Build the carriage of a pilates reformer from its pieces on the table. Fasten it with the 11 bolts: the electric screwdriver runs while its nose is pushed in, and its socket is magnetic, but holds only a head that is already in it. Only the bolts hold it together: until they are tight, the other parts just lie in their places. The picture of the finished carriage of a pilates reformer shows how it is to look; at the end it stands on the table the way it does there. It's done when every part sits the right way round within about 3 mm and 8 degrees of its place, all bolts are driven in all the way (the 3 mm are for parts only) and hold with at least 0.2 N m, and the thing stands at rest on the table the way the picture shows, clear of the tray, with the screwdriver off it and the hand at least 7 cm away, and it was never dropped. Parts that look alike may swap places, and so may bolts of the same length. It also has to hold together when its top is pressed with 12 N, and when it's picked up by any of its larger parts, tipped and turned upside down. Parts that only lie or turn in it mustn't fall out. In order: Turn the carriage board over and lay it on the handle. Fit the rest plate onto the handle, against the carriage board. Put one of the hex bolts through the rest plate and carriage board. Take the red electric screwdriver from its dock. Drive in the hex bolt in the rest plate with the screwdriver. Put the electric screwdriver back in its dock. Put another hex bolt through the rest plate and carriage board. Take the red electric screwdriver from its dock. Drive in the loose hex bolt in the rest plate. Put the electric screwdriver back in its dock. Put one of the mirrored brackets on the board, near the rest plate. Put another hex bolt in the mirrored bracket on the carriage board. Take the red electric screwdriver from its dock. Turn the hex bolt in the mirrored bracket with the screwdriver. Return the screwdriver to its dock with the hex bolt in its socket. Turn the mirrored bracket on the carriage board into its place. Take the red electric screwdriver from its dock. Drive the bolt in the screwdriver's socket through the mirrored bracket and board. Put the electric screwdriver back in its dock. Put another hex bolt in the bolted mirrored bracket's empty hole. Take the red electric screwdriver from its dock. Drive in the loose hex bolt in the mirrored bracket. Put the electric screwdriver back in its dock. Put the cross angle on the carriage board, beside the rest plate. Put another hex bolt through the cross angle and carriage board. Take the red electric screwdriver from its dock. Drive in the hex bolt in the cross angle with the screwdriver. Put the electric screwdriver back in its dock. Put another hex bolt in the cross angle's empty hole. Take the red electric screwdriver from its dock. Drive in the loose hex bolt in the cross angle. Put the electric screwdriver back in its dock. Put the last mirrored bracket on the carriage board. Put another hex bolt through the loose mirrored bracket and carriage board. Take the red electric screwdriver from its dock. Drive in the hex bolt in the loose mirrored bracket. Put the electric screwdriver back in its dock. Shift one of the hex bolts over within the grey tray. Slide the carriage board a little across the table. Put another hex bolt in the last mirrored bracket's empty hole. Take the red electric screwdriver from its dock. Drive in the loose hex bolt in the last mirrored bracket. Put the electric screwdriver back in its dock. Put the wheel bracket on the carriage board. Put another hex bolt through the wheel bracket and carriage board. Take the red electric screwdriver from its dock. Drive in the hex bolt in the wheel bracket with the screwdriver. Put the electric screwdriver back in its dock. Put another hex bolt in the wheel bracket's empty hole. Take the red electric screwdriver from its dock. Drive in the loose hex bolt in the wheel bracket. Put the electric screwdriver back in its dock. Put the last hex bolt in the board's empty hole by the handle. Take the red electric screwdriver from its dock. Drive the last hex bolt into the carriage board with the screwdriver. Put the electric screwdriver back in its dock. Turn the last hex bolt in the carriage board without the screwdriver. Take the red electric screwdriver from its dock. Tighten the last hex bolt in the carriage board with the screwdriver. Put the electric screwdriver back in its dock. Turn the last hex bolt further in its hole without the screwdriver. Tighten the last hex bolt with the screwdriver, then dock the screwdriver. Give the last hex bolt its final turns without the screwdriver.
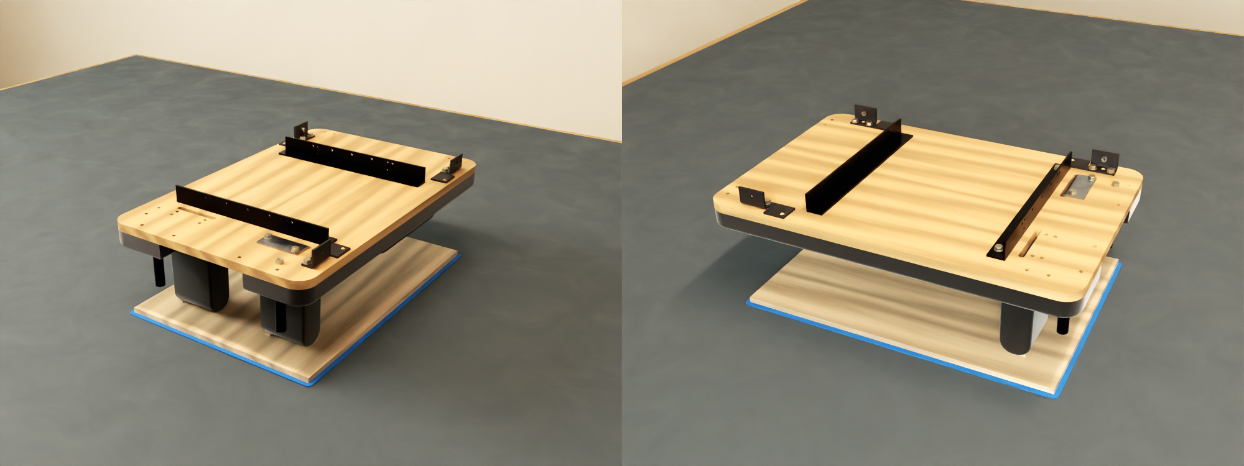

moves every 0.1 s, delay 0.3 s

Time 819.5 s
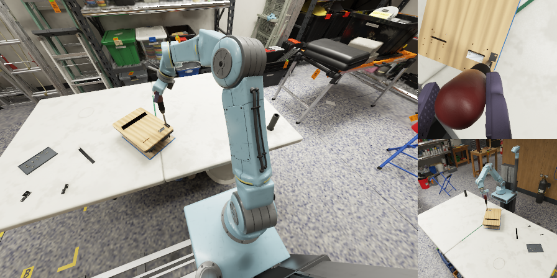C552 R443596394451587501512505599046e518533332

hold
hold
hold
hold
hold
